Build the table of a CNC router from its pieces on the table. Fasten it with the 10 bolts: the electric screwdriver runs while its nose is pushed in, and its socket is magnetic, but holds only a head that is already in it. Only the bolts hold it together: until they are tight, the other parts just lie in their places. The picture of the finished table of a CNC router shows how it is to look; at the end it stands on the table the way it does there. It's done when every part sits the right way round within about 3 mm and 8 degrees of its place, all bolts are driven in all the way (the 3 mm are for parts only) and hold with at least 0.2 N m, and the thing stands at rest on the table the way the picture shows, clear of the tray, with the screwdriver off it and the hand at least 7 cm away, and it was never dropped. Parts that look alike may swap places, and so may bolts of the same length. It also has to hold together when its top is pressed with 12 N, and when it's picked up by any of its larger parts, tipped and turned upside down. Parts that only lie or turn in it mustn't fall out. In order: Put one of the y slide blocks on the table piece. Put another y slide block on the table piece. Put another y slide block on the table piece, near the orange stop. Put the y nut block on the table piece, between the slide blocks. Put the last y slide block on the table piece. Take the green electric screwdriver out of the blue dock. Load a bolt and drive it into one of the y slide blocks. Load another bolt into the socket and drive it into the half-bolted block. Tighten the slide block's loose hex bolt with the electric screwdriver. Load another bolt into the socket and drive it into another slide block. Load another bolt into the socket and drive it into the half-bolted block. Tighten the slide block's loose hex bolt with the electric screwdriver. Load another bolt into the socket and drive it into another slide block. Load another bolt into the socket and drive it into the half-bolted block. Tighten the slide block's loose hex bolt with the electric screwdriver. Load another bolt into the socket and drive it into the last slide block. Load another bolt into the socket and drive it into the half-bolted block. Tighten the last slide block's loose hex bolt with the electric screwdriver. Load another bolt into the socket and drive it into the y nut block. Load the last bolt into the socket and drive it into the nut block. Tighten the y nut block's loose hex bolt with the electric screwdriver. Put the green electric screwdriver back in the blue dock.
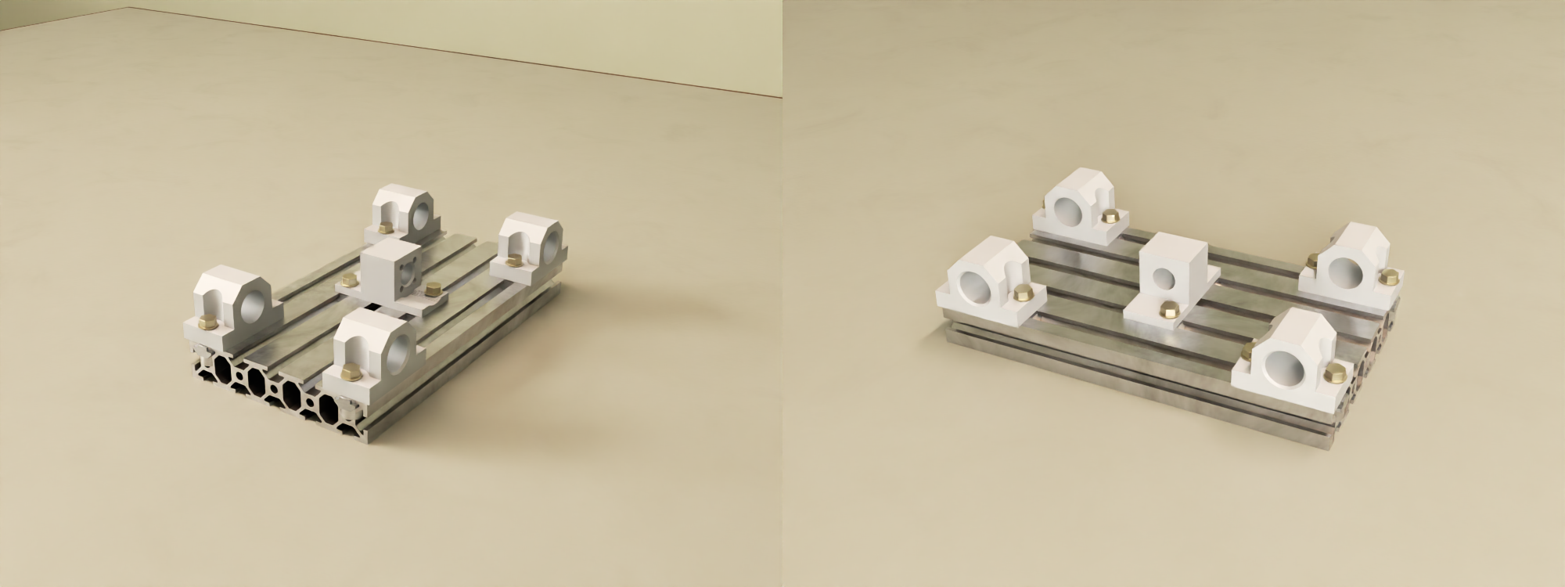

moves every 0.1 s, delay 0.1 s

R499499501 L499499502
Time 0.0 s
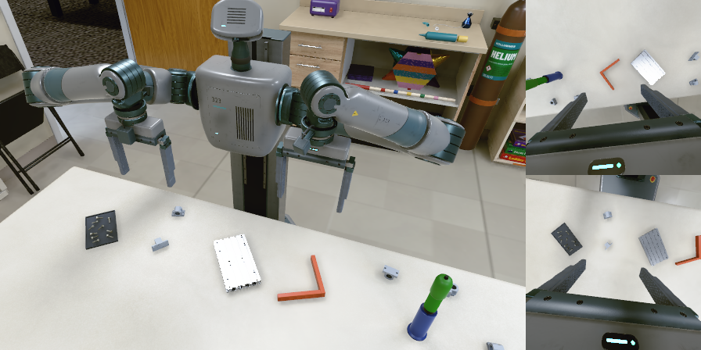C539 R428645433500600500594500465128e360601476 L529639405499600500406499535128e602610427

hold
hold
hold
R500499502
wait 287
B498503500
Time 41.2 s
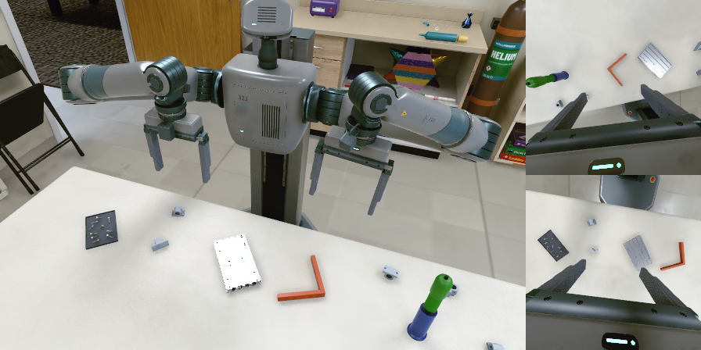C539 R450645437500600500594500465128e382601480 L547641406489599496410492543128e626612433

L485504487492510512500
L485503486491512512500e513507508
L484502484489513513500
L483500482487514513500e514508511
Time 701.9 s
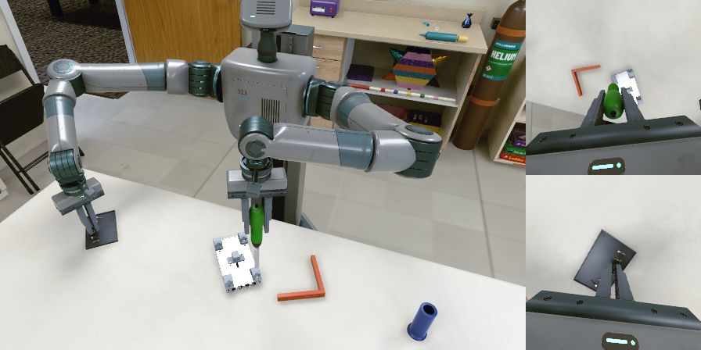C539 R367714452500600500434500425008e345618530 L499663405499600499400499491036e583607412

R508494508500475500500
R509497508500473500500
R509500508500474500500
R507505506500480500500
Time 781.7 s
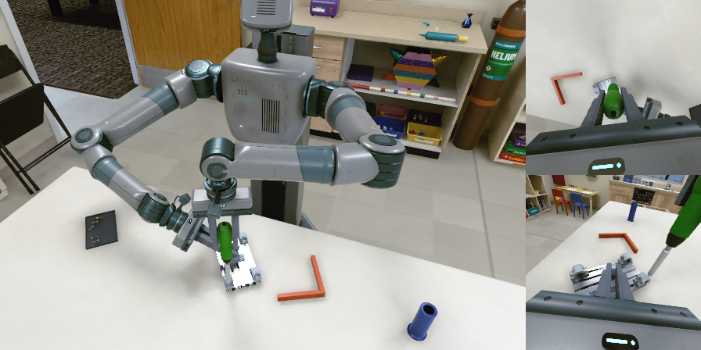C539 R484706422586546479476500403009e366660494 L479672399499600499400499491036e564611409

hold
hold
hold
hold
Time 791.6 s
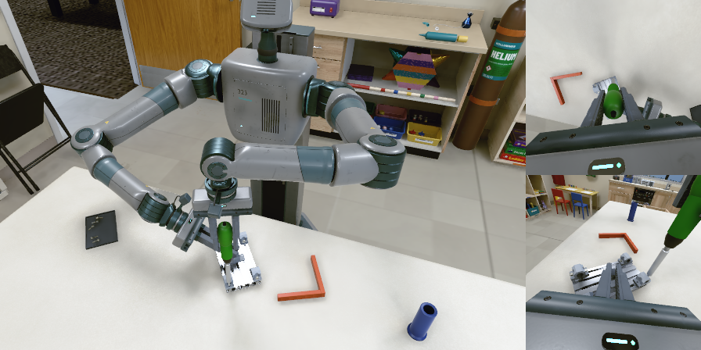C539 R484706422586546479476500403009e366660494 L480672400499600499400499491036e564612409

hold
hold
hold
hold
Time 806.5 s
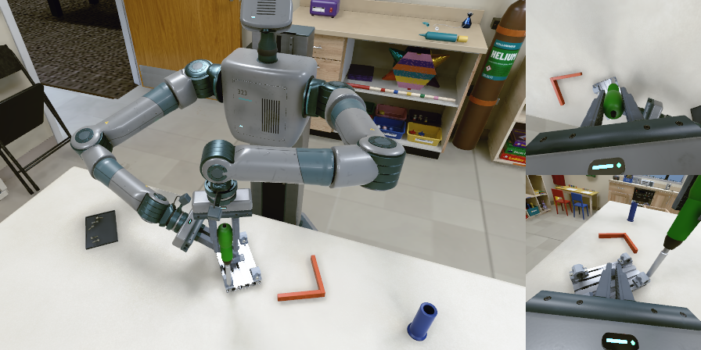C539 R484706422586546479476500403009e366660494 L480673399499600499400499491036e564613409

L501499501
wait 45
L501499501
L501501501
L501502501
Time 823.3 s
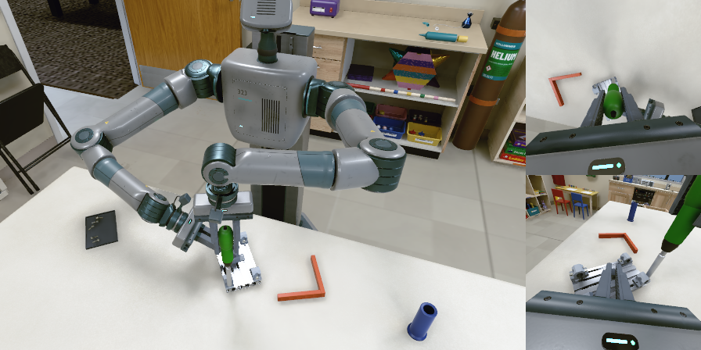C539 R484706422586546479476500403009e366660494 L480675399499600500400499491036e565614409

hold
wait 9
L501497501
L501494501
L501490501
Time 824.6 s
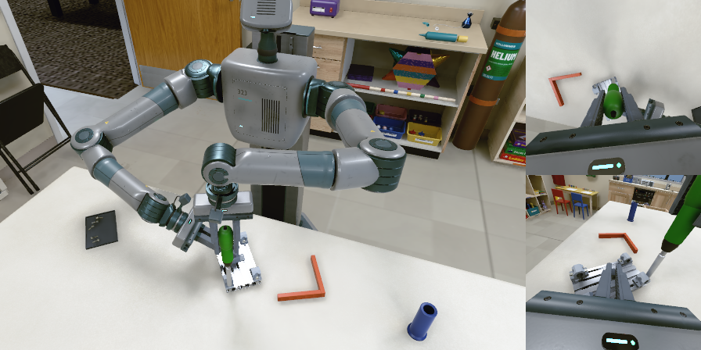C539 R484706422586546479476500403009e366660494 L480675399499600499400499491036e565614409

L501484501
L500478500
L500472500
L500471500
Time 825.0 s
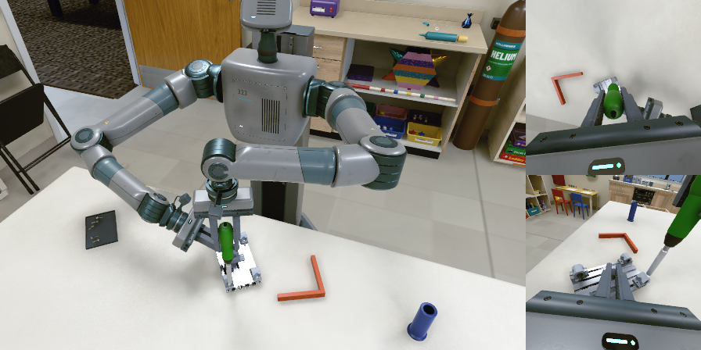C539 R484706422586546479476500403009e366660494 L480670399499600499400499491036e565611410

L501475500
R501499502 L500482500
R500492501
R499481501501500501500
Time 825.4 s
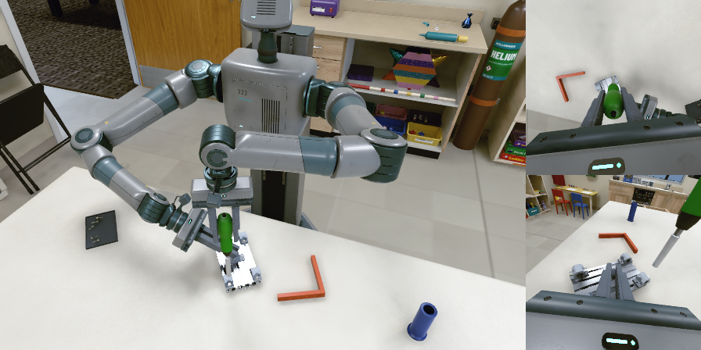C539 R484706422586547479476500403009e366659494 L480663399499600499400499491036e564607410

R497469501502500501500
R491469504505502502500 L501497502
R482478506510505503500
R471490509516509505500
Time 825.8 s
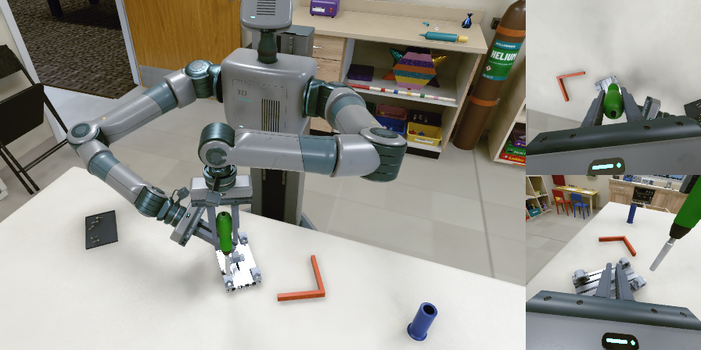C539 R483698422585548480475503403009e363651494 L480663399499600499400499491036e564607410

R460499510522513507500
R452504513526516508500e484459515
R446506515528519509500
R444506516529521510500
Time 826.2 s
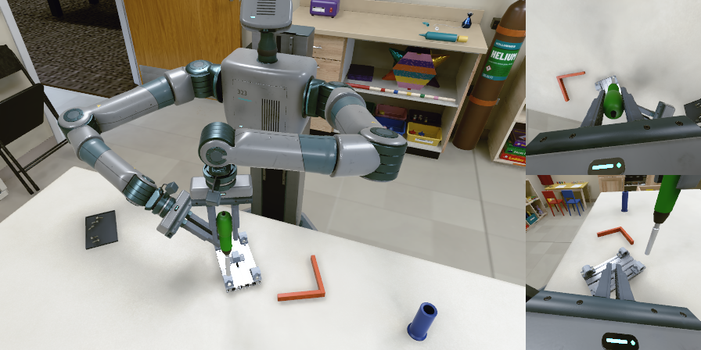C539 R470697425579559481461523411009e358638499 L480663399499600499400499491036e564607410

R442507515529522510500
R441508515528523511500
R441508515527524511500
R442508515526525511500e494466515
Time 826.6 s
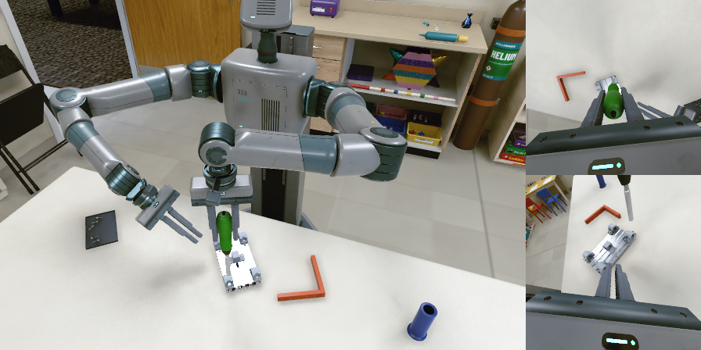C539 R449700431565574484435544438009e354627506 L480663399499600499400499491036e564607410

R443508515524526511500
R443507515523527512500
R442506514522528513500
R441506515521529513500
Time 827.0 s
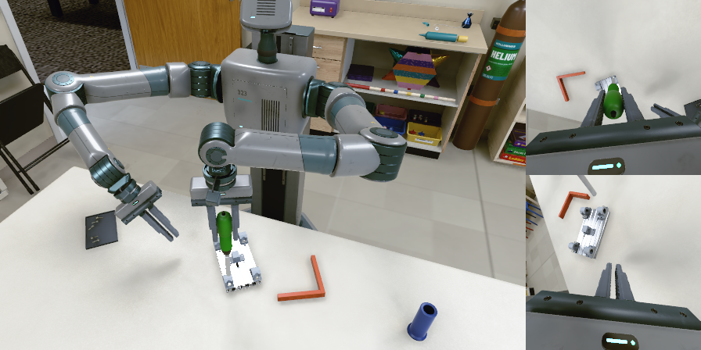C539 R433703434554583487418547467009e352617511 L480663399499600499400499491036e564607410

R440506515520530513500
R440506515518531513500
R441505515517531513500e497489511
R441504515515532514500e496496512
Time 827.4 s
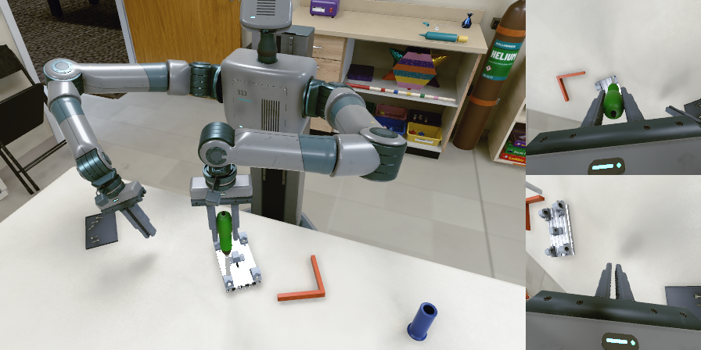C539 R414705439538592491408539506009e351611516 L480663399499600499400499491036e564607410

R441504515514532514500e495501512
R441504515513532515500e495505512
R442504514511533515500e495507510
R443505514510532515500
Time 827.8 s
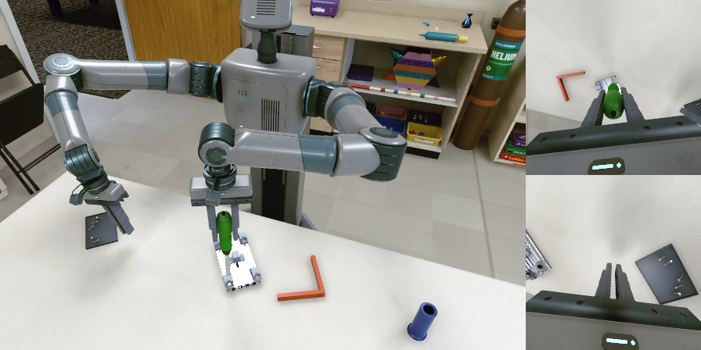C539 R392707444519598496414519548009e349611521 L480663399499600499400499491036e564607410

R445505514508531515500
R451506513506528513500e496507507
R460507511504523511500
R472510508503516508500
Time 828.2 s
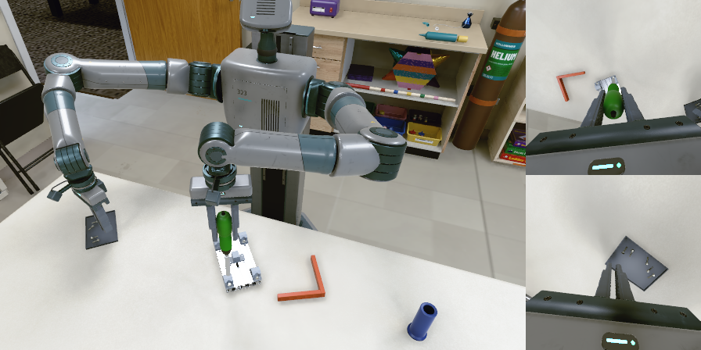C539 R376709448505600500432503573009e347613525 L480663399499600499400499491036e564607410

R484514505501510505500
R493513503
R498509502500502502500
hold
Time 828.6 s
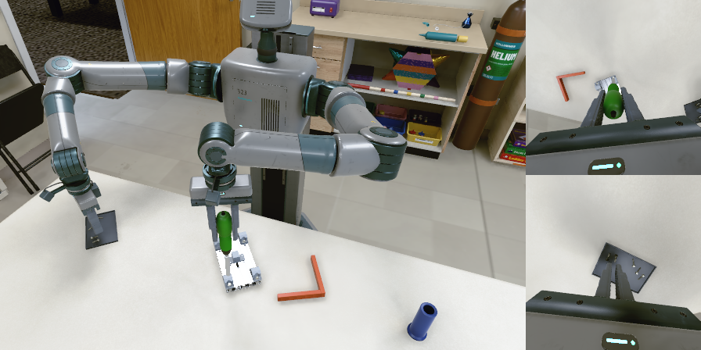C539 R371713449501600501439500579009e347615525 L480663399499600499400499491036e564607410

hold
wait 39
R500499500
hold
R499501499
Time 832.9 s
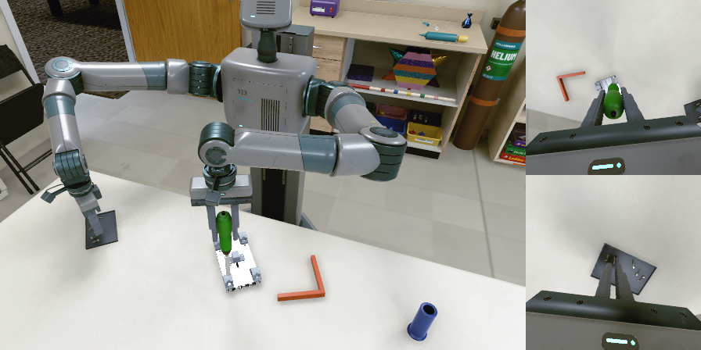C539 R371714449500600501439499579009e347615524 L480663399499600499400499491036e564607410

R498503498500501500500
R497504498
R498504498
R499505498
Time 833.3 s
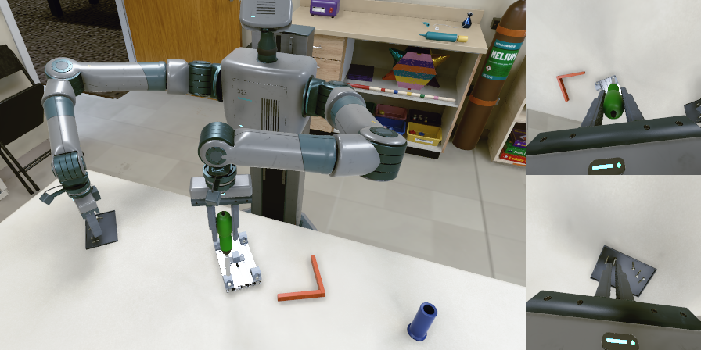C539 R370715448500600501439499580009e347616524 L480663399499600499400499491036e564607410

R500505499
R500505499
R500505500
R500505500
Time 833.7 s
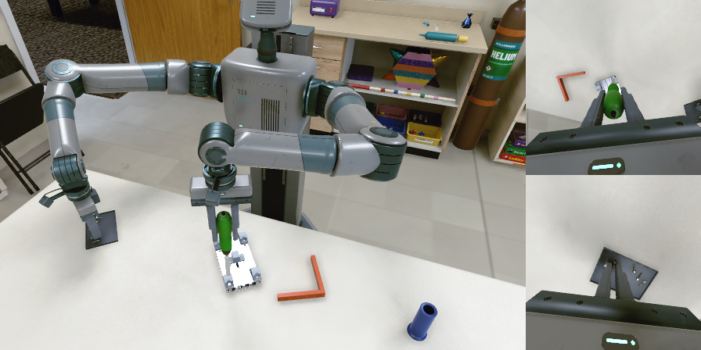C539 R370717447500600501440499580009e347617523 L480663399499600499400499491036e564607410

R500504501
R501503501
R501501501
hold
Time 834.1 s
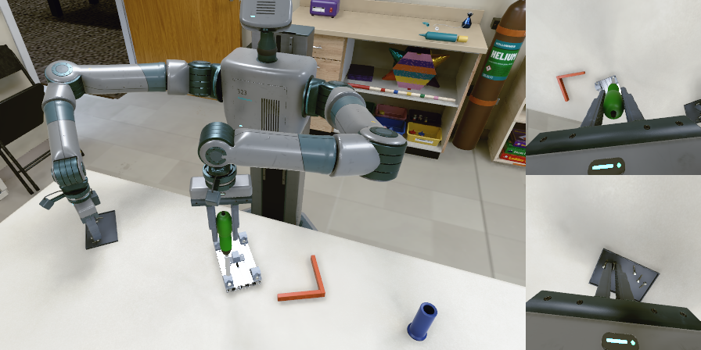C539 R370719447500600501440499580009e347618523 L480663399499600499400499491036e564607410

R501499501500500500491
hold
hold
hold
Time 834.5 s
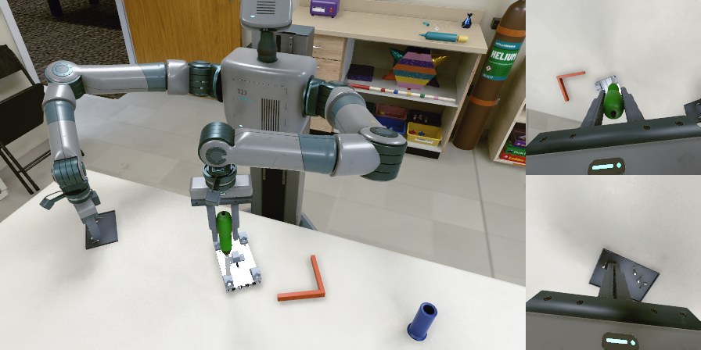C539 R370719447500600501440499580003e347618523 L480663399499600499400499491036e564607410

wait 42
R501497501
R501490501
R503481500500499499500
R507470500499496498500
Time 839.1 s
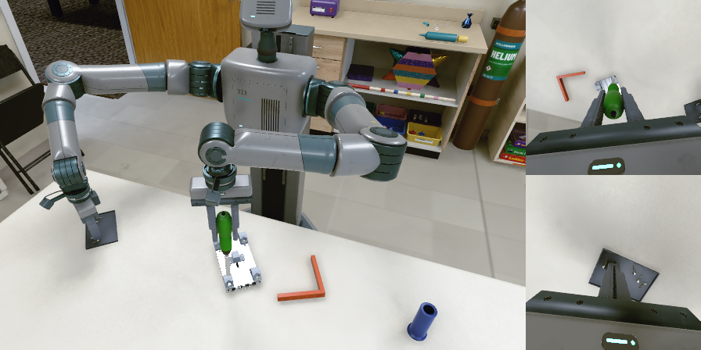C539 R370717447500600501439499580003e347617523 L480663399499600499400499491036e564607410

R514467500497492495500
R523474499495486491500
R531485498492480488500
R539493498490475486500
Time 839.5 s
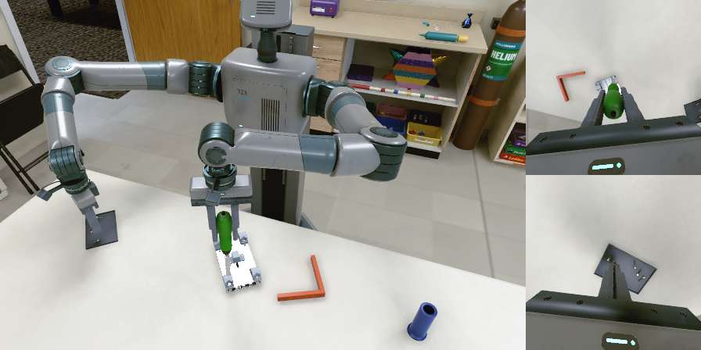C539 R374709447506600498432506573003e346615527 L480663399499600499400499491036e564607410

R543497498487472485500
R545498497485471484500
R545498497483471484500
R545498498481471484500e495518514
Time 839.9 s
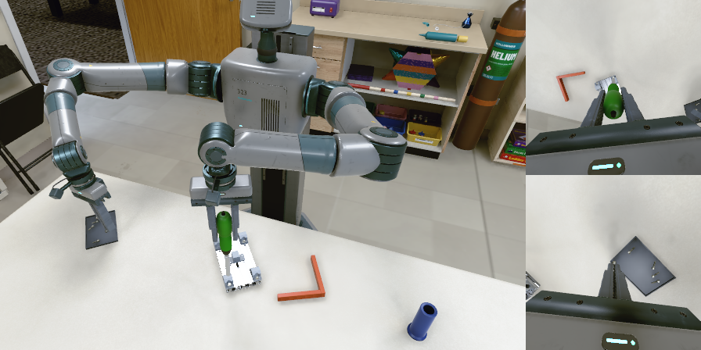C539 R389708446527596488415530543003e344621532 L480663399499600499400499491036e564607410

R545498498479472485500
R545497498478472486500
R545497498476473487500
R545496498475474488500
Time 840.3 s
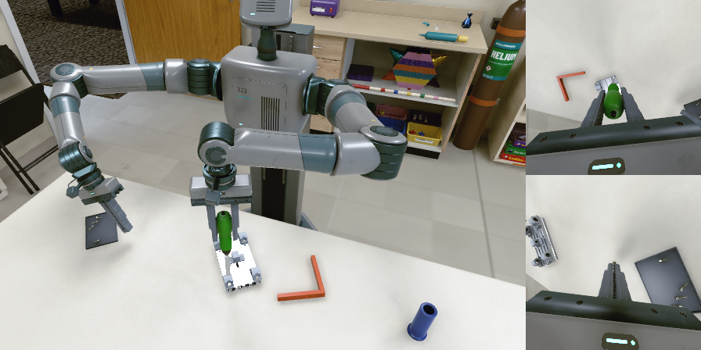C539 R401708445544587480413547511003e343627537 L480663399500600499400499491036e564606410

R545495499474476488500
R545494499473477489500
R545494499471478490500 L500497503
R545494499470479490500 L497496509
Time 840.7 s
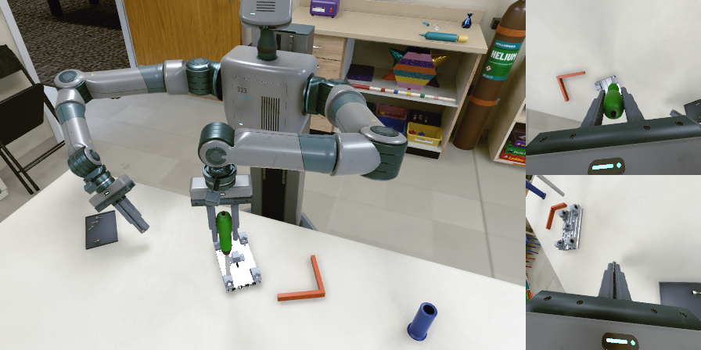C539 R417706444563571470423555469003e343635540 L480663399499600499400499491036e564606410

R544495500469480491500 L492494518
R543495500468482491500 L483491531
R542495500467484491500 L476489543
R542494500466485492500 L470487551
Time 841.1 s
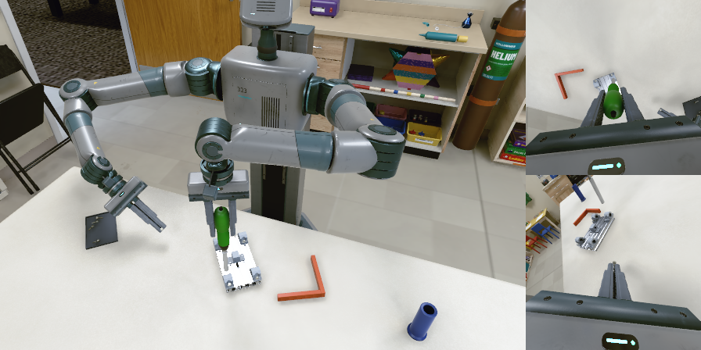C539 R429705444575556464436548440003e343645542 L476661405499600499400499491036e560604410

R542494500465487492500e508547502 L467486556
R543494499465488493500 L466486559e460487509
R541494499466490494500 L466487561
R536494499469492495500 L466486561
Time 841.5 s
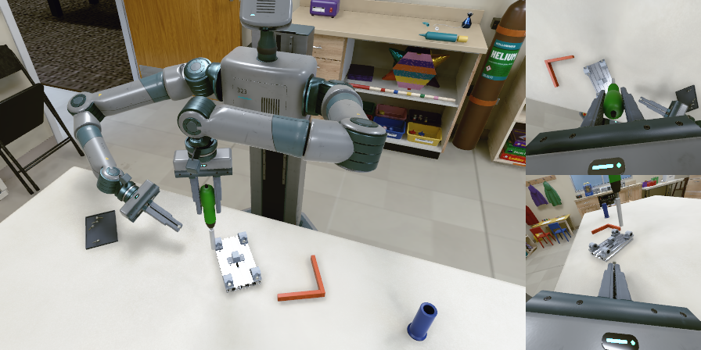C539 R443704444585534460450525417003e346660543 L465658422500600499400500491036e548600413

R530495500474495495500 L468489558
R522496501481497496500 L472496550
R515497501487498497500 L478503539
R508498500493499499500 L487510525
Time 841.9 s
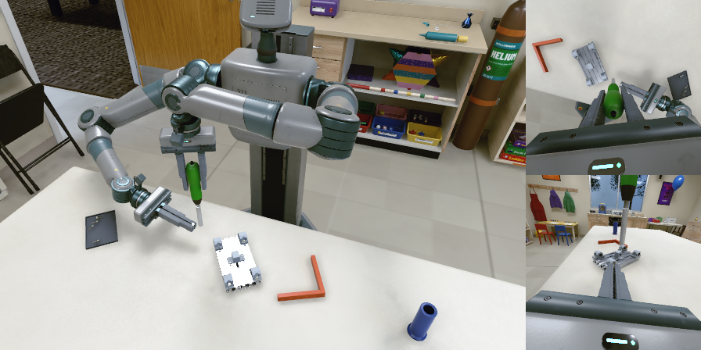C539 R451703444589518458456504410003e350672544 L455655440500600499400500491036e535597416

L494513514
hold
R502499501
L501500501
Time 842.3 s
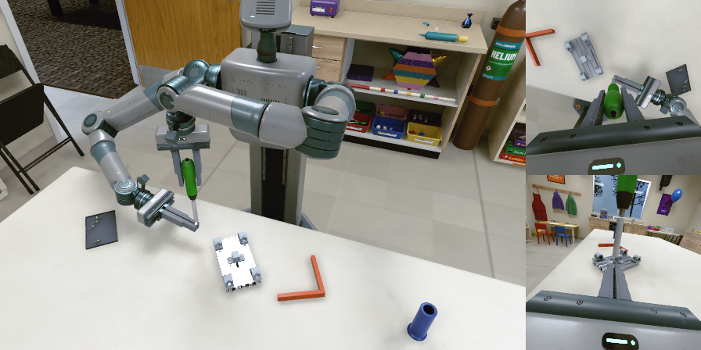C539 R453702444589516458457500410003e351674544 L452659444500600499400499491036e533599416

hold
hold
hold
hold
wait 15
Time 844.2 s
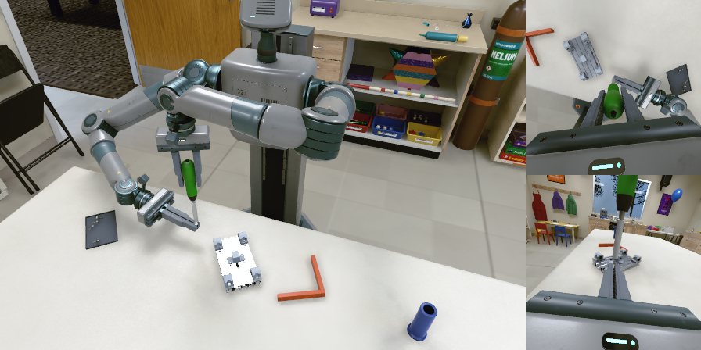C539 R453702444589516458457500410003e351674544 L452659444499600499400499491036e533599416

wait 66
L501500501
L500502500
L500505500
L501507501
L501509501
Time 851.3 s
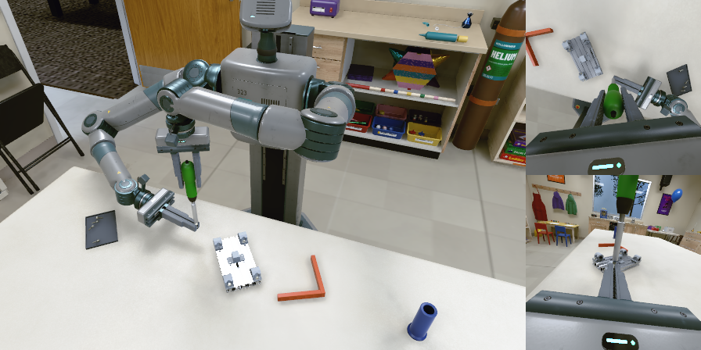C539 R453702444589516458457500410003e351674544 L452662444500600499400499491036e532600416

L501511501
hold
hold
hold
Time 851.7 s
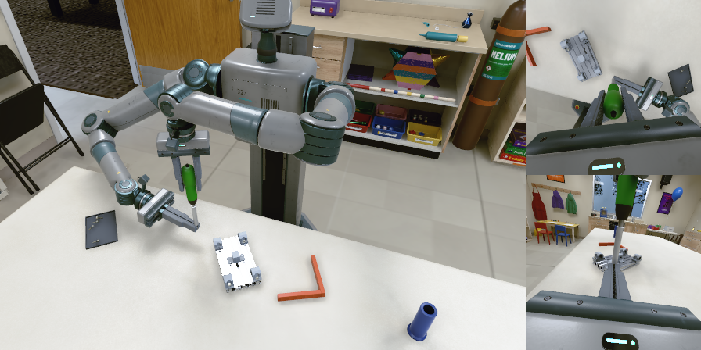C539 R453703444589517458457501410002e351674544 L452663444500600500400499491036e532601416

L501501501
hold
L501500502
hold
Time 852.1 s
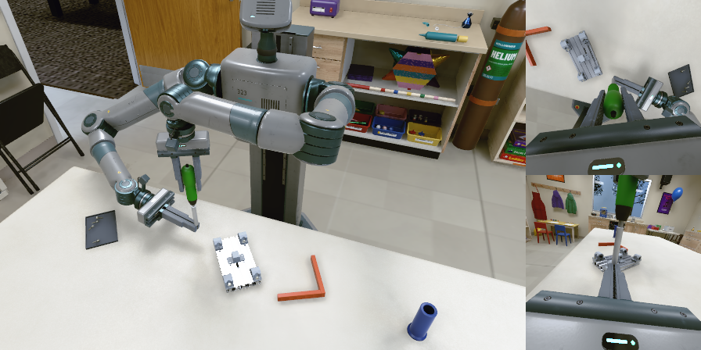C539 R453703444589517457457500410003e351673544 L452663444500600499400500491036e532601416

L501499502
L501498501
L502497501
hold
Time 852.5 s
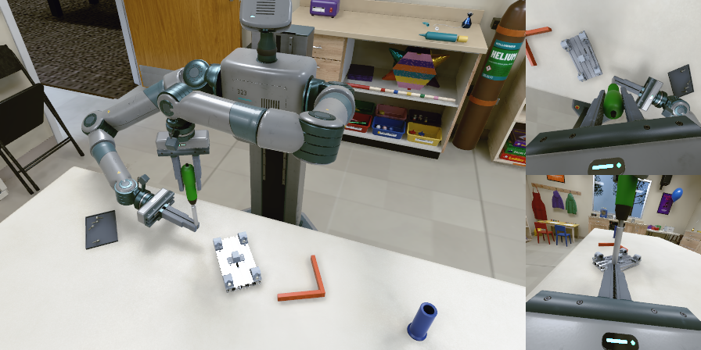C539 R453703444589517458457500410003e351674544 L452663444500600499400500491036e532601416

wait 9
L501499501
L501498501
L501496501
L501495500
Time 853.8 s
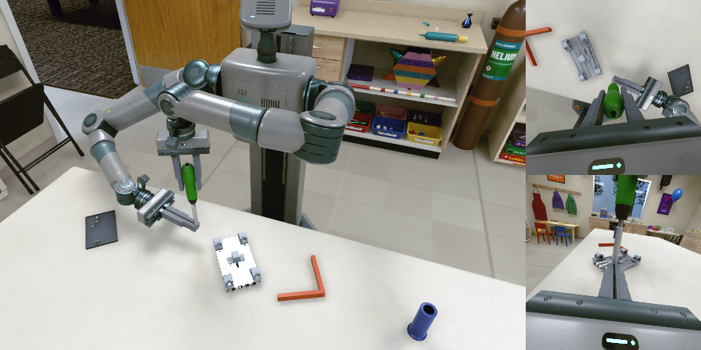C539 R453702444589516458457500410003e351674544 L452662444500600499400500491036e532601416

L501495500
L501495500
R501499501 L501499501
L501499501
hold
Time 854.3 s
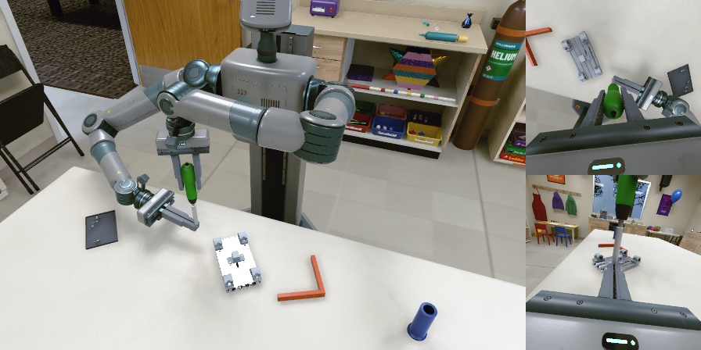C539 R453702444589516458457500410003e351674545 L452662444500600499400500491036e532601416

hold
hold
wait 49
R501499500500500500515
R501499500500500500513
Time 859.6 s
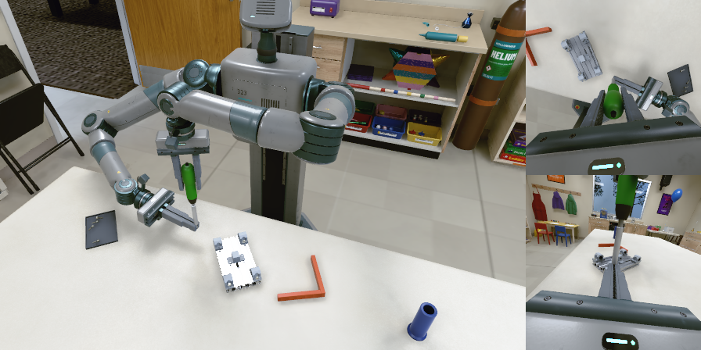C539 R453702444589516458457500410003e351674544 L452662444500600499400500491036e532601416

hold
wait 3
L501497501
L501492501
L501485501
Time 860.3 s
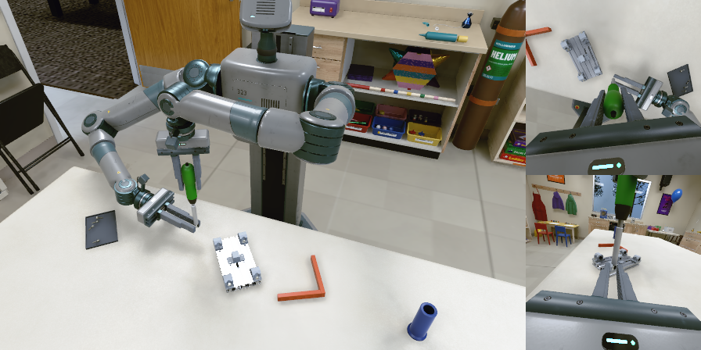C539 R453702444589516458457500410016e351674544 L452662444499600499400499491036e532601416

L501477500
R502499501500500500494 L503473498
R505499499500499501500 L509478489
R509499496500499503500 L517487479
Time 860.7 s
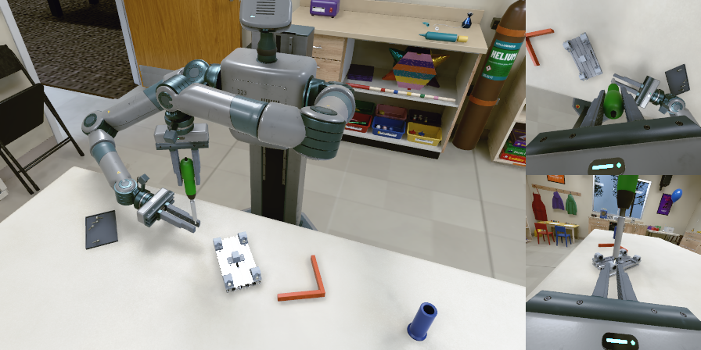C539 R453702444589516458457501410009e351674544 L452655443500600499400499491036e533597417

R518498489501497505500 L527498466
R527496483502496508500 L535507455
R536495476503494510500 L540512448
R541494472504493512500 L541513445
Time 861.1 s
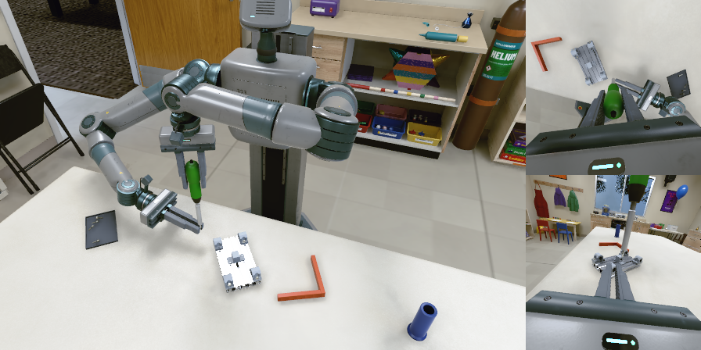C539 R460702439590523462461499408009e351670533 L461656431499600500400499491036e545600413

R543494471504493513500 L541513445e544516491
R544494471505492514500 L540514447
R543495472505492513500e523455423 L535518455
R541495472504492513500 L527523465
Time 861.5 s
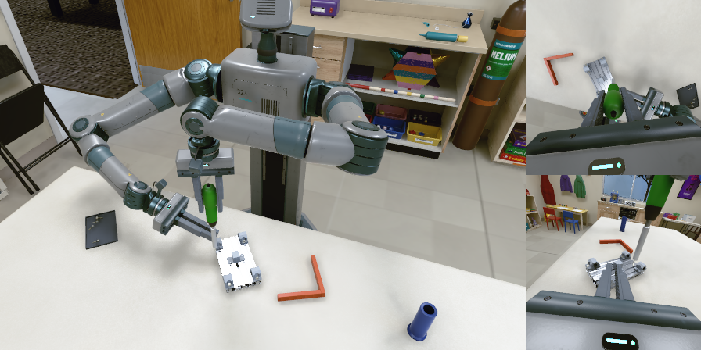C539 R472700431589535470468499405009e356658509 L472661415499600500400499491036e558606410

R535498476503493511500 L517524478
R527501482503494508500 L509522489
R517509489502496505500 L504514496
R509515494501498503500
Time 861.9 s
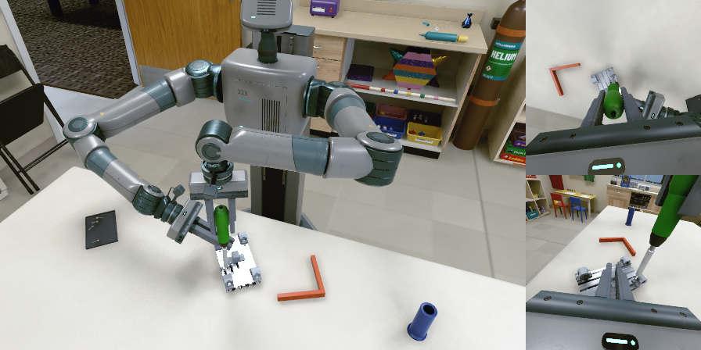C539 R483701423586546479476500403009e364650493 L478669407499600499400499491036e563611409

R504517498
R503514500
R502509501
hold
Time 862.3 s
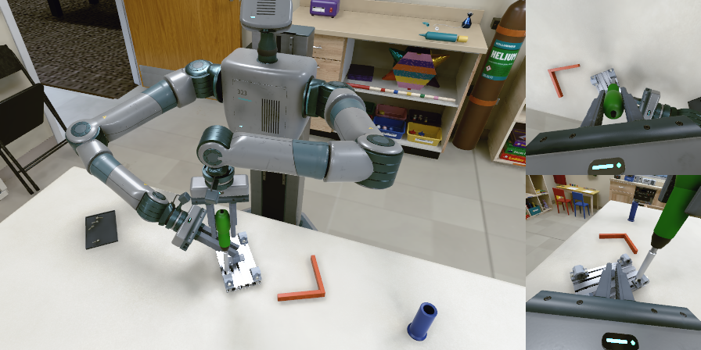C539 R484706422586547480477500403009e366653492 L478670407499600499400499491036e563611409

hold
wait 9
R500502501
hold
R500503501
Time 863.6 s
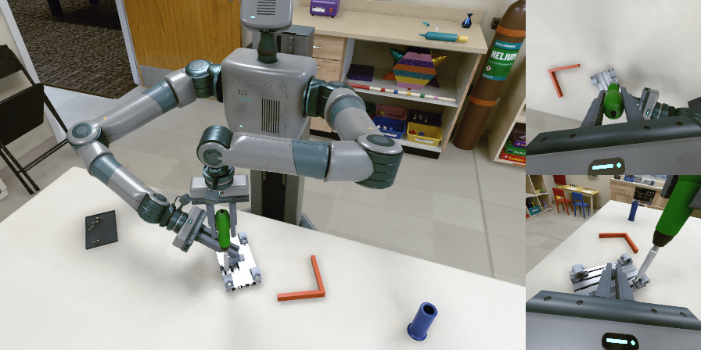C539 R484706422586547480477500403009e366653492 L478670408499600499400499491036e563611409

hold
hold
hold
hold
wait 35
